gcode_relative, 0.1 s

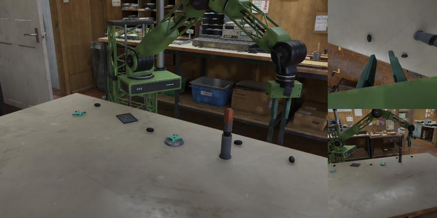R 1052 135 175, -1 1 -100, -41 -91 -1, 32. Base. Camera 1779 -719 599, -83 43 -35, 45 89 0

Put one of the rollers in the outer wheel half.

G91 G1 X6.9 Y9.7 Z-18.0 A-0.1 B-0.2 C-2.4 S32.3
